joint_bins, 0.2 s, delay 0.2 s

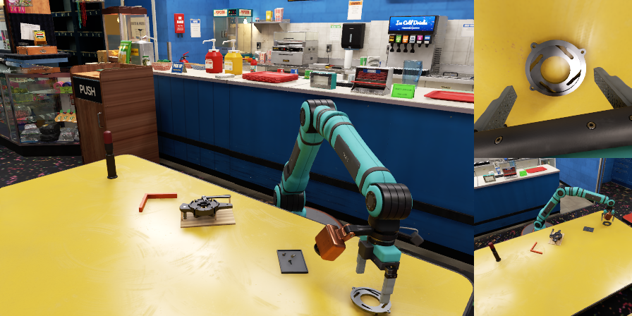R joints -32 31 72 -5 76 87, 831 458 818, 6 -5 -100, 81 58 2, 110. Base. Camera 1694 492 1424, -85 -41 -33, -43 90 0

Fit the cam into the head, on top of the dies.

128 128 129 128 127 128 255 128 128 128
